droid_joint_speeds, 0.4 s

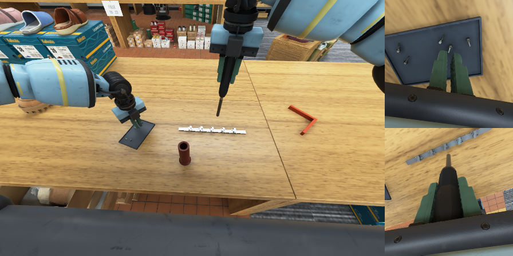R joints 133 17 -84 75 -79 103 70, 560 -79 1042, -2 0 -100, -17 -99 0, 27. L joints 132 38 -126 88 -79 62 91, 563 270 794, 0 0 -100, 73 -68 0, 7. Torso joints 368. Base. Camera 203 4 1261, 60 3 -80, 5 -100 0

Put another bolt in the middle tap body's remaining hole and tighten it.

[0.00, 0.00, 0.00, 0.00, 0.00, 0.00, 0.00, 1.00, -0.01, 0.00, 0.00, -0.01, 0.00, -0.01, -0.01, 0.92, 0.000, 0.000, 0.000, 0.000]
